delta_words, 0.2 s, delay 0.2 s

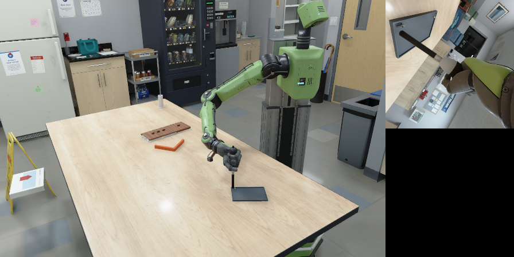R 133 622 1033, -14 3 -99, 99 2 -14, 0, tips 35 64 103, 20 38 67, 5 37 66, -10 35 60. Base. Camera 778, -2 40 92, 100 4 0

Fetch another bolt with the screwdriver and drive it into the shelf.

R right 1 up 7 ccw 1t500501499i501507492m500510494r499509493 B500500500
